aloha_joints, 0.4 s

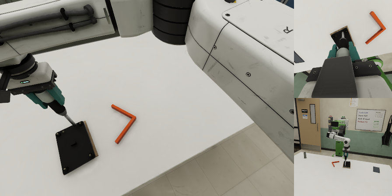R joints 3 98 -98 86 99 -83 89, 850 326 191, 0 0 -100, -13 -99 0, 37. Torso joints 359. Base. Head -25 52. Camera 510 163 513, 56 -26 -79, -42 -91 0
[0.056, 1.717, -1.704, 1.493, 1.732, -1.448, 1.550, 0.40, 0.359, 0.000, 0.000, 0.000, -0.436, 0.907]

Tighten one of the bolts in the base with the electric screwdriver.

[0.053, 1.711, -1.711, 1.494, 1.720, -1.441, 1.554, 0.00, 0.359, 0.000, 0.000, 0.000, -0.435, 0.908]
